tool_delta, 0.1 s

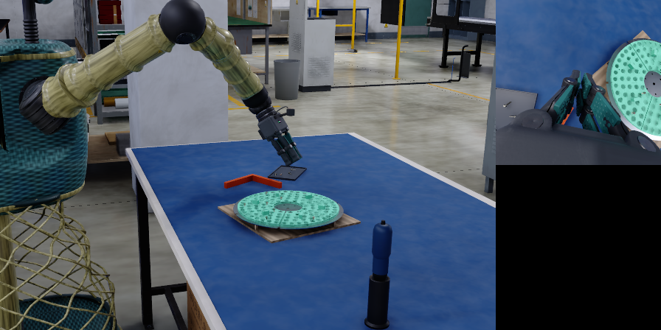R 141 540 1978, 52 82 -25, -44 1 -90, 6. Base. Camera 646, 0 27 96, 100 0 0

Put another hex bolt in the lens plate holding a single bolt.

R516534511486485523494 B500500500
